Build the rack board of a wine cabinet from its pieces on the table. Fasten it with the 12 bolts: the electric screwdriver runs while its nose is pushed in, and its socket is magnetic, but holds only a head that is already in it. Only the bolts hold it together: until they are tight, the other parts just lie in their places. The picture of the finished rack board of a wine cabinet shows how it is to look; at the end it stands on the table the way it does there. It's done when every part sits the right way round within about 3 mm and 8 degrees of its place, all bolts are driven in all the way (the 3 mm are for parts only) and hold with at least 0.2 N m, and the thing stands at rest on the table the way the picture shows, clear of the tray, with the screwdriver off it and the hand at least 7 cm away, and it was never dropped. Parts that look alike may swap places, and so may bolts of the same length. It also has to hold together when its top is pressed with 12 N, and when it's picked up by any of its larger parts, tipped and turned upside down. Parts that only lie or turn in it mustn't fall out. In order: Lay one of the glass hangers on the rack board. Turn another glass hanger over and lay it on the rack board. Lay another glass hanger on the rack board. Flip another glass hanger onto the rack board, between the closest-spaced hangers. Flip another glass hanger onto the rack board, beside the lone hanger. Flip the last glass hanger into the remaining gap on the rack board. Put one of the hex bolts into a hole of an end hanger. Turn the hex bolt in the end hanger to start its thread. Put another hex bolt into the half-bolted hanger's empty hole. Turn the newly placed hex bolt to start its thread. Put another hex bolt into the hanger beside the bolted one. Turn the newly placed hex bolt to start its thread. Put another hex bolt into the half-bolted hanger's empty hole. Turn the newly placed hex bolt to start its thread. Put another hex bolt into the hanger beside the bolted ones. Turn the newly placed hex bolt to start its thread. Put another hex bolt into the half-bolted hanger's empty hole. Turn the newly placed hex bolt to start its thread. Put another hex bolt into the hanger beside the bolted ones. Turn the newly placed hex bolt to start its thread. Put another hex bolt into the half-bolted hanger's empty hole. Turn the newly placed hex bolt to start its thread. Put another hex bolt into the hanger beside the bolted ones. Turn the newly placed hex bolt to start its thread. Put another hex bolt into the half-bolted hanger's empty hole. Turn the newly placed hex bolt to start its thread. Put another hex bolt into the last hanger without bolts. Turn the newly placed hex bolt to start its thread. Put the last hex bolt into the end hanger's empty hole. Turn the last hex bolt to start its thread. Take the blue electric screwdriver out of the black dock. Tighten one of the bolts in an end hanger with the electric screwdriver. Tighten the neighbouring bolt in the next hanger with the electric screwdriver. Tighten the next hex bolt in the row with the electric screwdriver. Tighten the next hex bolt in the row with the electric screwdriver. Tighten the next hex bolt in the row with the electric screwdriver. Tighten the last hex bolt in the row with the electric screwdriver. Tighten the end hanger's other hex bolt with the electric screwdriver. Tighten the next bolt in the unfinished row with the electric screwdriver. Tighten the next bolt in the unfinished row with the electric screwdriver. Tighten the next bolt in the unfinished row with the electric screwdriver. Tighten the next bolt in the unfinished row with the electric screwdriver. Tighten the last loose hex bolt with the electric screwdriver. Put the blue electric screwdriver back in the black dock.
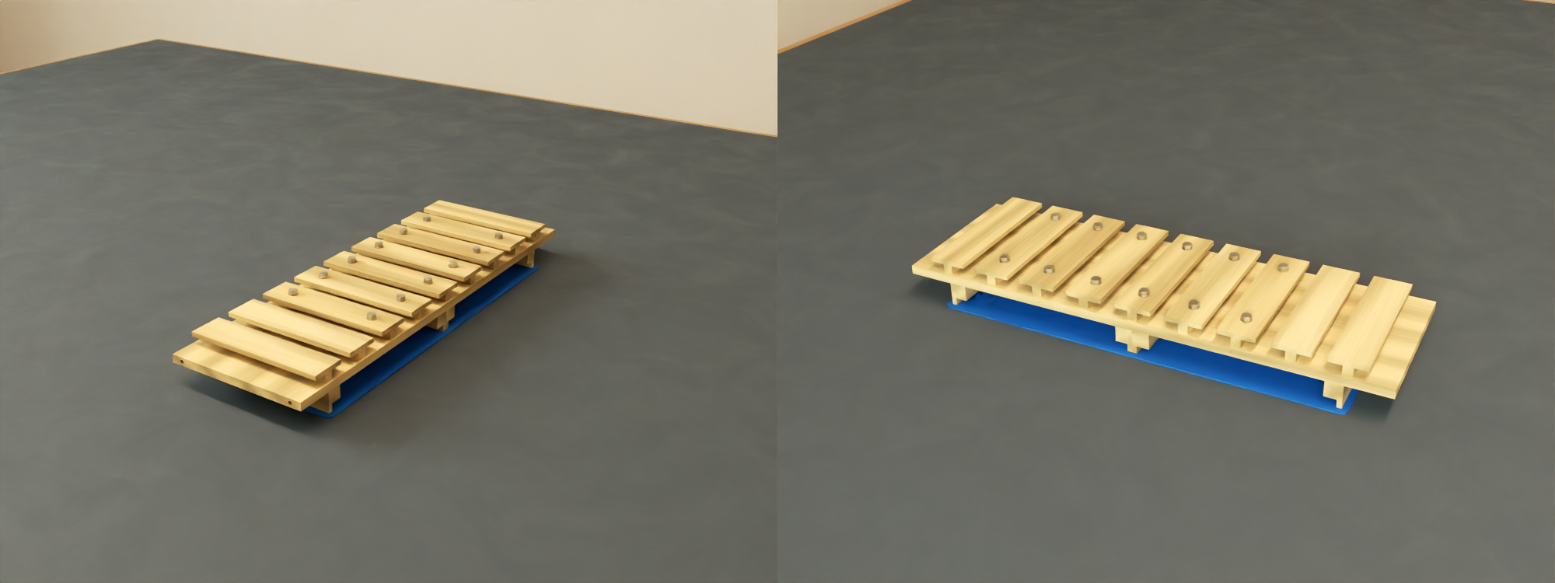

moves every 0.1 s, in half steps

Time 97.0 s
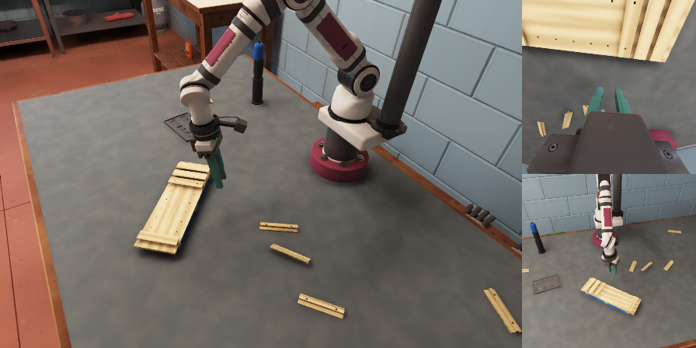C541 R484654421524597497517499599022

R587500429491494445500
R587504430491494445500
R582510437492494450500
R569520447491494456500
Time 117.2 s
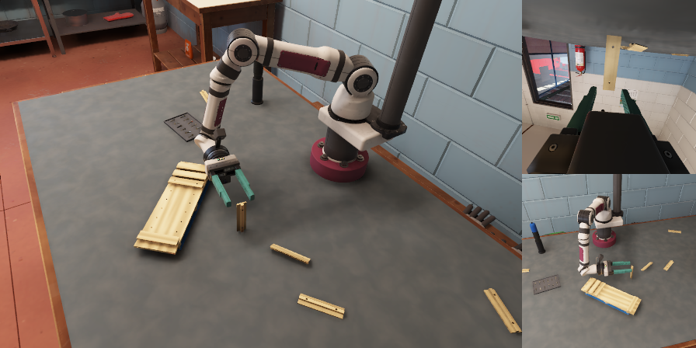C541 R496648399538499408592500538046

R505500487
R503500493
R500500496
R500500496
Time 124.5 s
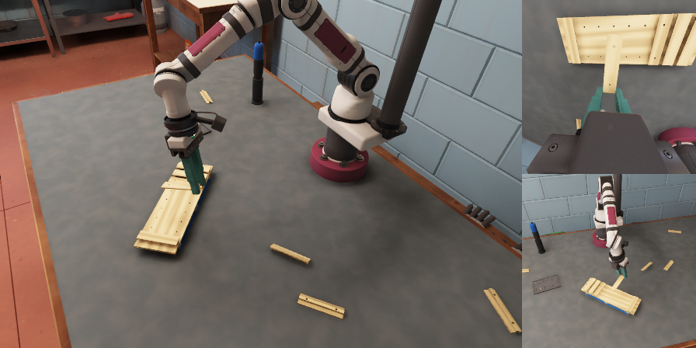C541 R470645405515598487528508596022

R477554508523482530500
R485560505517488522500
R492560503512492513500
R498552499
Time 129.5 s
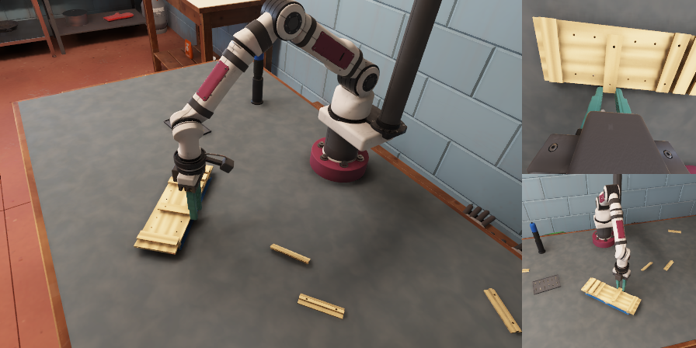C541 R467665406501600498519502598022

R500500500500500500507
hold
hold
hold
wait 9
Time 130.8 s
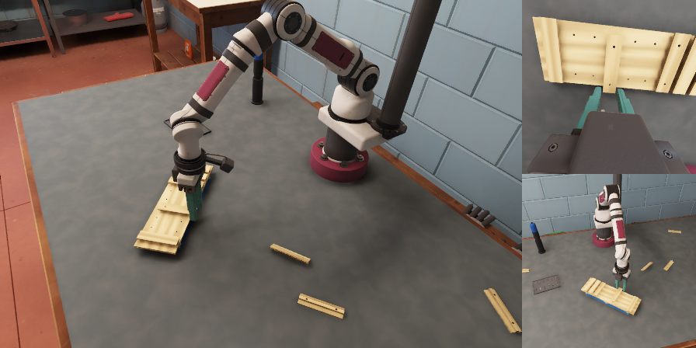C541 R467665406501600498519502598029

R504500500
R509500499
R511500498500502500500
R512498496
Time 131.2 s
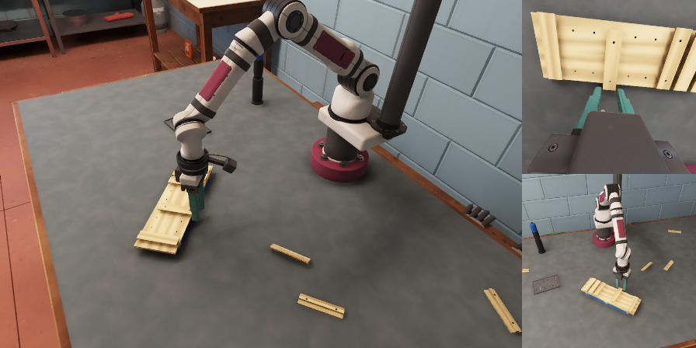C541 R469666406501600498520501598029

R510498497
hold
hold
R500500500501500498483
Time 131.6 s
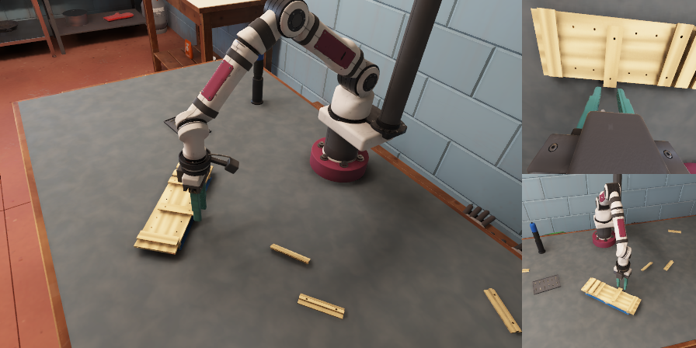C541 R470665405501600498520501598029

hold
hold
hold
hold
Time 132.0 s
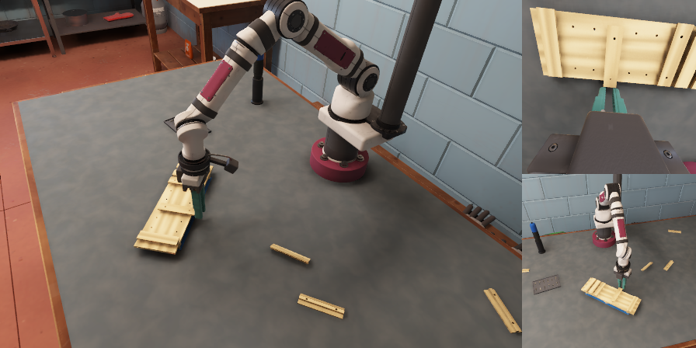C541 R470665405501600499520501598012

R495500502
R490500503
R489500502
R489500502
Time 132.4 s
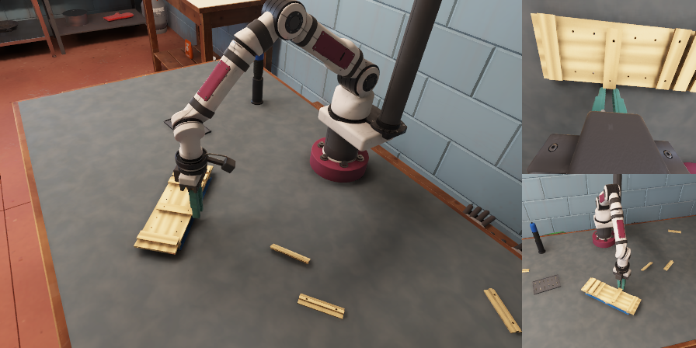C541 R468665406501600499520501598012

R491502501
R496502500
R497502501
R497500501
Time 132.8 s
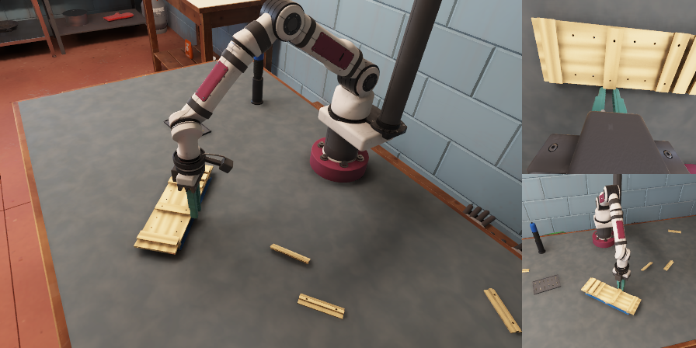C541 R467666406501600499520501598012

R496498500
hold
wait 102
R502498501
R506494500
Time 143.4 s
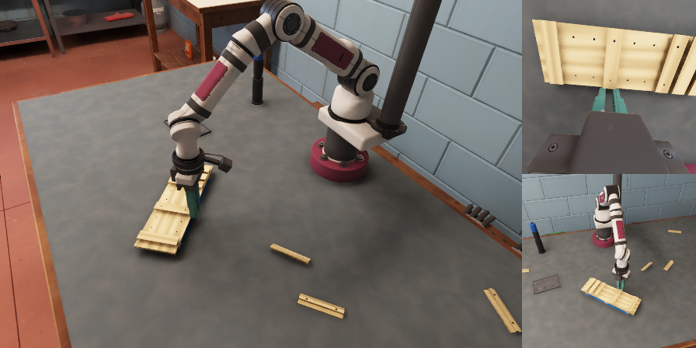C541 R466665406501600499520501598012

R509486499
R510478497
R510468495
R518464492500502500500
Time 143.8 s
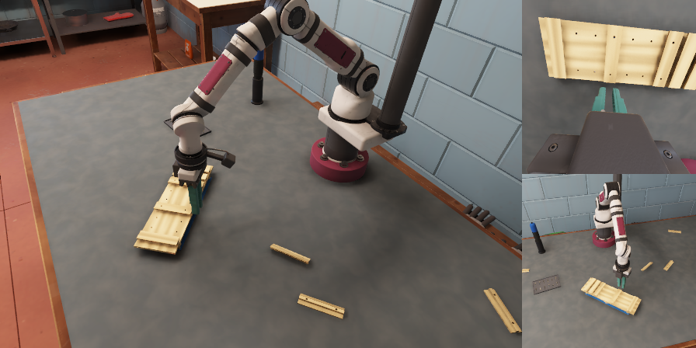C541 R468661406501600499520501598012

R539464483500504500500
R564470473500508500526
R584478466500510500500
R594486461501512498500
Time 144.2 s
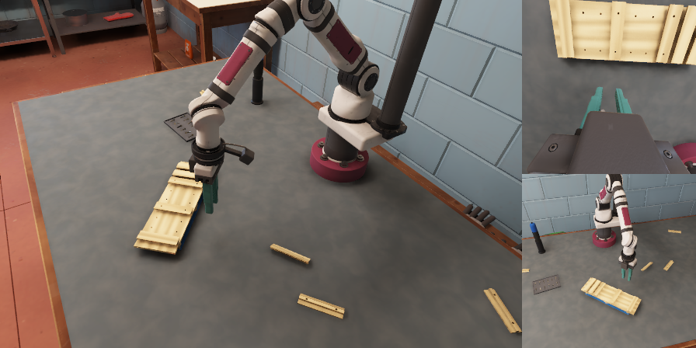C541 R480655401500600498524502597031

R599494459501512498500
R601500455501512498500
R599502454499512497500
R599502454499512497500
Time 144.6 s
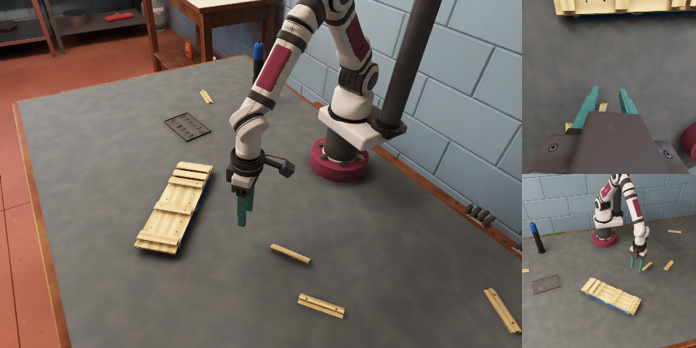C541 R500654392499600499532501595038

R598502456499512497500
R600504457500512496500
R599510459499512497500
R597518460499512497500
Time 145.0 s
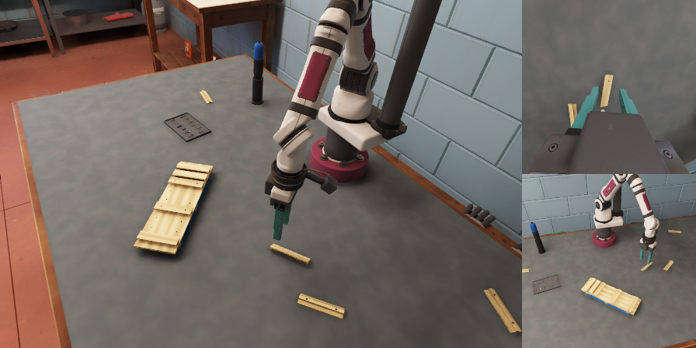C541 R520655383499600499540501592038

R584526466499510497500
R569532471499508497500
R547534479
R528534487499502497500
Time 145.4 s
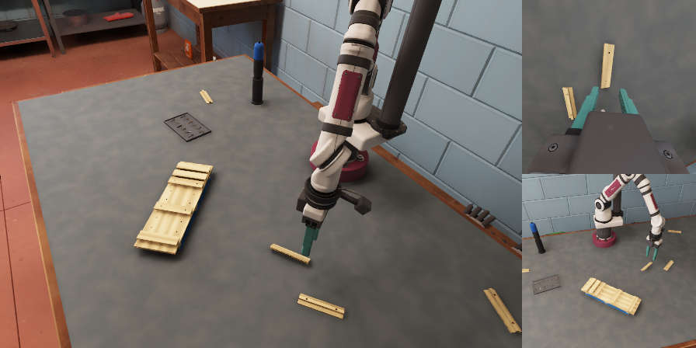C541 R534661377499600499545501589038

R513530494499502497500
R504524495
R501514498
hold
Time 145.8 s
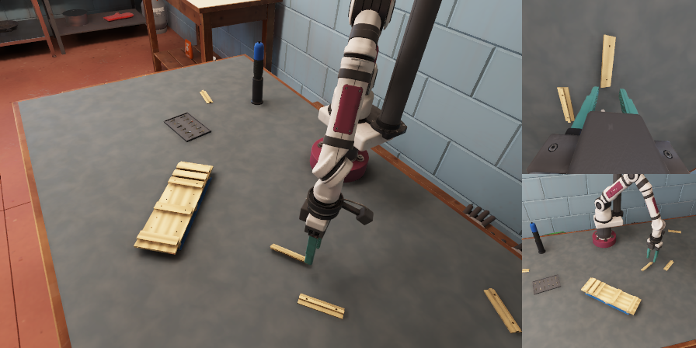C541 R536666376500600499546501589038

hold
hold
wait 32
R499502502
R500504504
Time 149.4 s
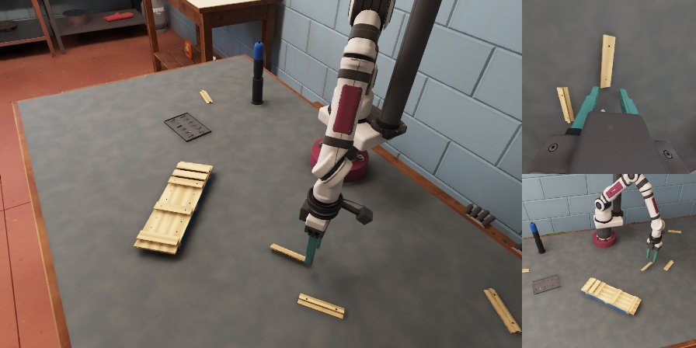C541 R536666377500600498546501589038

R500508506
R502510507
R502510505
R501508498
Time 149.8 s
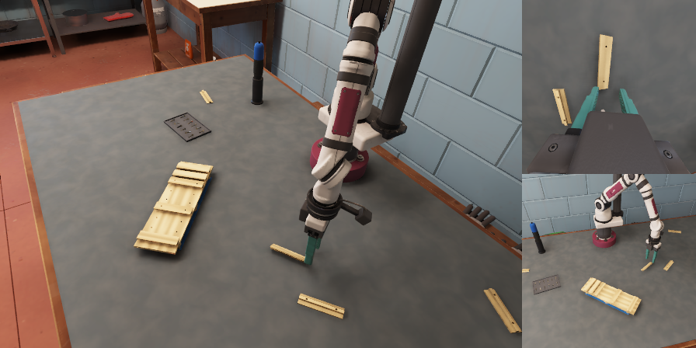C541 R536668378500600498546501589038

R498506495
R496506494
R496506494
R495502492
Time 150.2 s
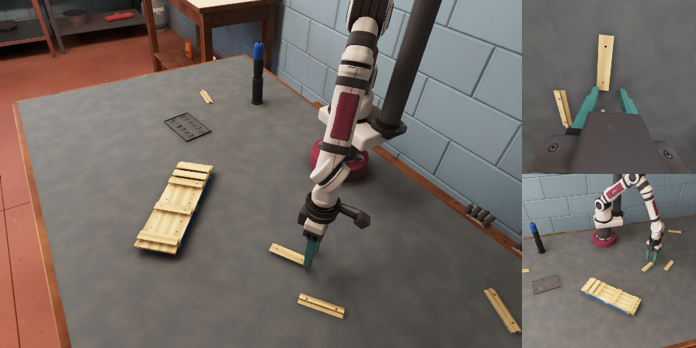C541 R535669376501600499546501589038

R494500487
R493498484
R494498487
hold
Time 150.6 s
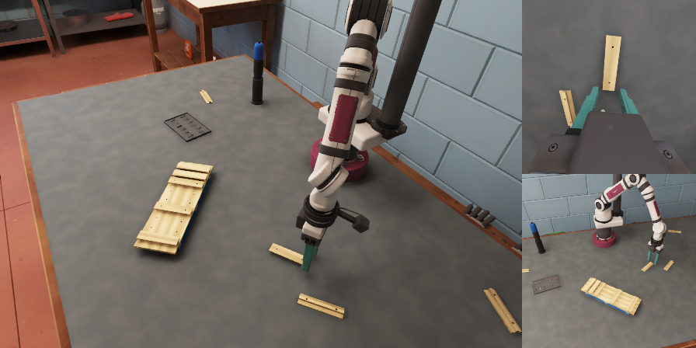C541 R534669374501600499546501589038

hold
hold
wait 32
R500506500
R500512500502500501500
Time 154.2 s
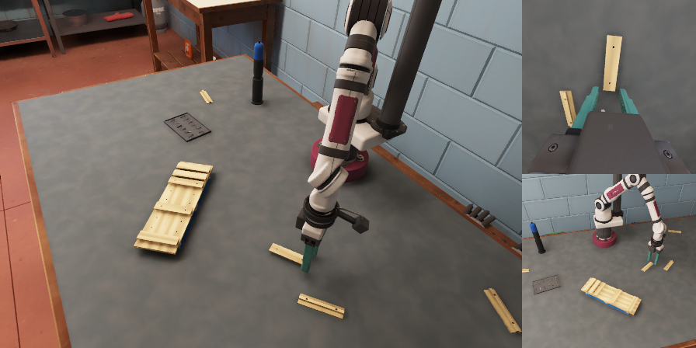C541 R534669374500600499546501589038

R500514500
R499510502
R500506500
R500504500
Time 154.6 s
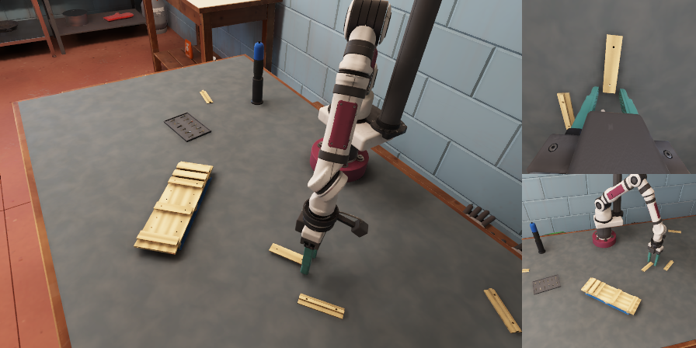C541 R534671374500600499546500589038

hold
hold
R500500500500500500480
hold
hold
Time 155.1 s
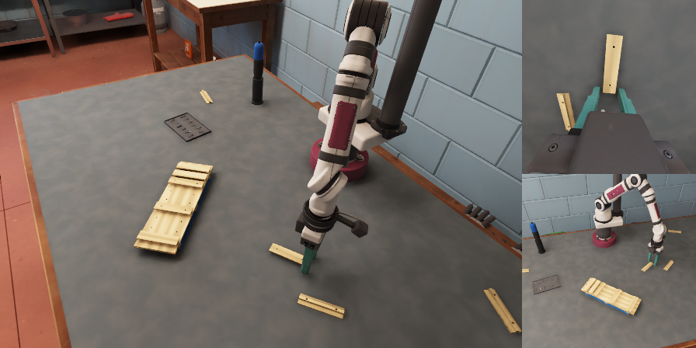C541 R534671374500600499546500589027

hold
R500500500500500500492
hold
hold
R500500500500500500504
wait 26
R500498500
R500492500
R500480500
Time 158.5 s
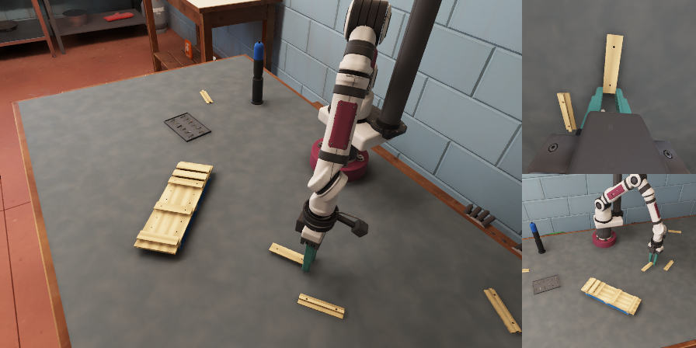C541 R534671374500600499546501589022

R500466500
R493454502
R471444508500496500500
R445444515500494500500
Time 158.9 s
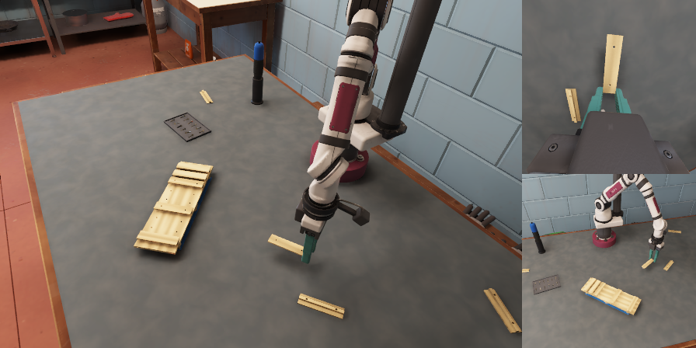C541 R532662374500600499545501589022

R419454520500492500500
R403468523502490501500
R394482526502488501500
R392492525501486503500
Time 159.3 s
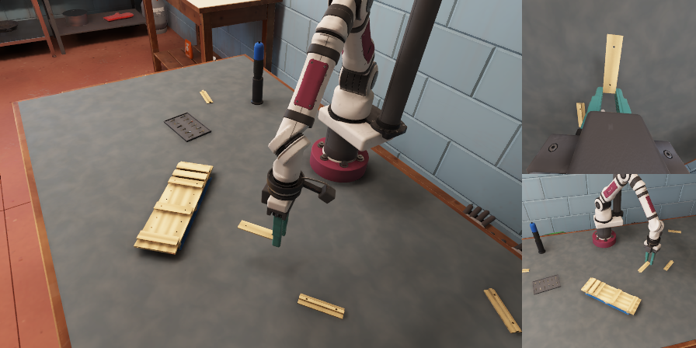C541 R514654379502600499539501592022

R391496527500486504500
R391498527500486504500
R390500530501488503500
R392502529499488502500
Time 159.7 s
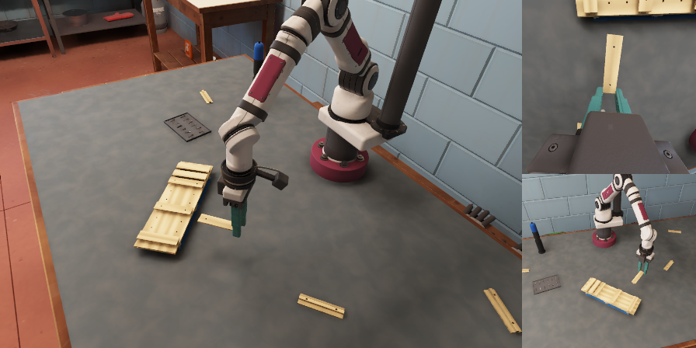C541 R492654384501600499530501595022

R393504527499488502500
R399510523501488503500
R409516519501490503500
R428520515499492504500
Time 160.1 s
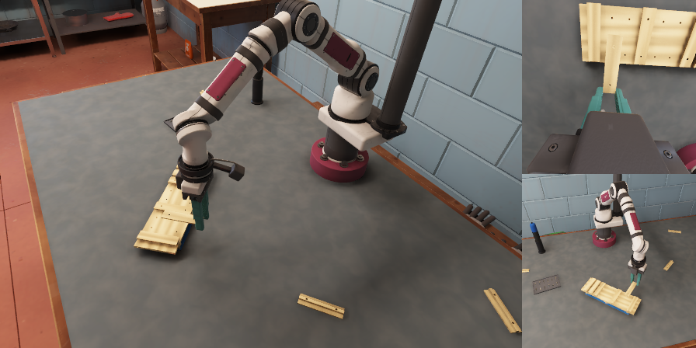C541 R472655389502600499522500598022

R448524512499494504500
R467526507
R484526502
R494520500
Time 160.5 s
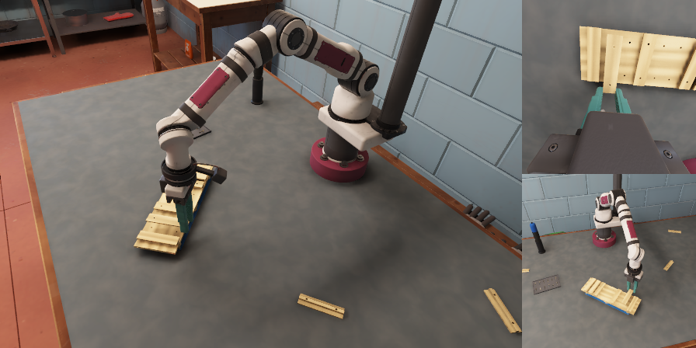C541 R464660391500600499519501598022

R498510499500498500500
R500504500
R500502500500500500500
hold
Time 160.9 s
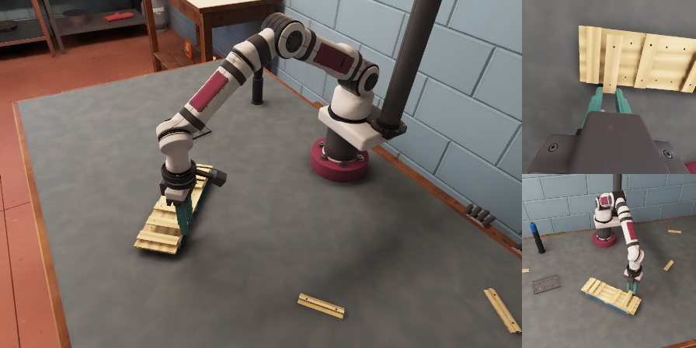C541 R464662391500600499519501598022

R500500500
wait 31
R500504500
R501510498
R501516498
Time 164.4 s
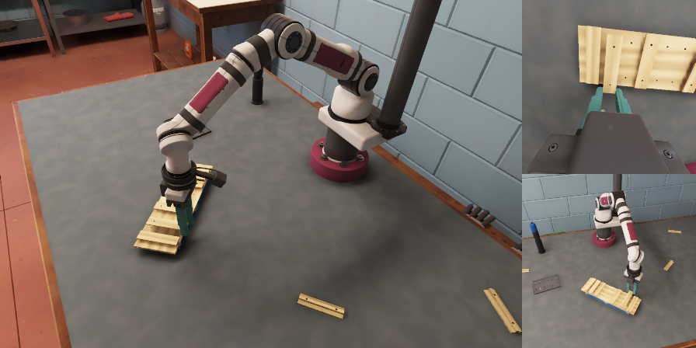C541 R464663391500600499519501598022

R501516498
R500510500
R500506500
R500504500
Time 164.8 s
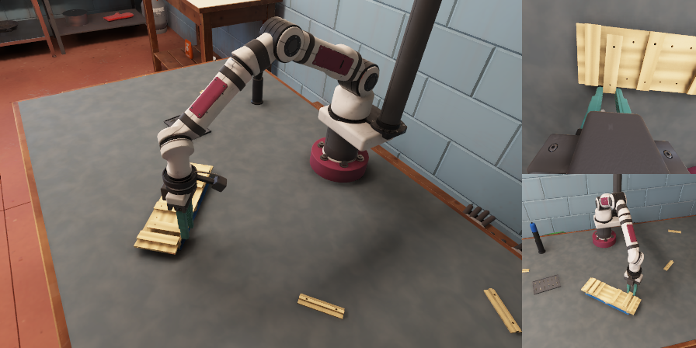C541 R464665391500600499519501598022

R500504500
hold
R500502500500500500514
R500500500500500500507
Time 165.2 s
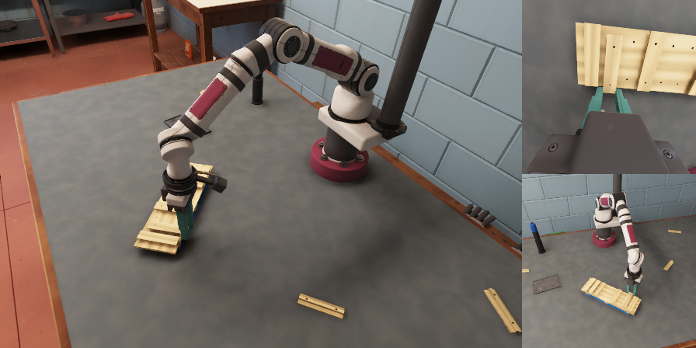C541 R464666391500600499519501598022

hold
hold
hold
hold
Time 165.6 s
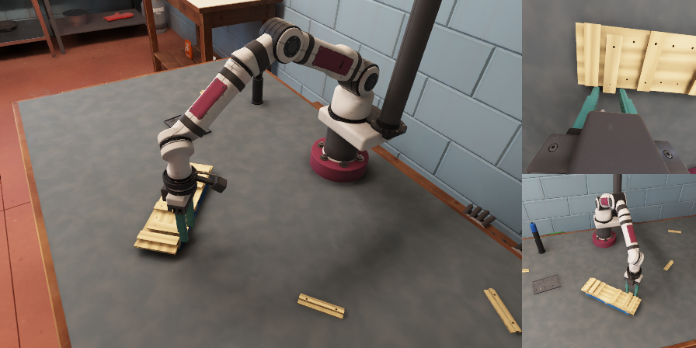C541 R464666391500600499519501598036

hold
hold
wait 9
R503500499
R508500497
